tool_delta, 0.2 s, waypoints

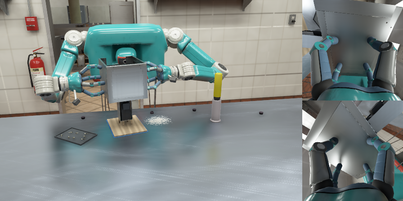R -214 248 970, 94 0 33, -33 0 94, 90, tips 0 -51 123, 51 0 123, 0 52 123, -51 0 123. L -42 249 1029, -94 0 -33, 25 -64 -72, 90, tips 0 52 123, 52 0 123, 0 -52 123, -52 0 123. Base. Camera 1229, -1 33 94, 100 2 0

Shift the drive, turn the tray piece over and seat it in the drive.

R500500509500500500499t500500500m500500500r500500500 L500500509500500500499t500500501i500500501m500500500r500500500
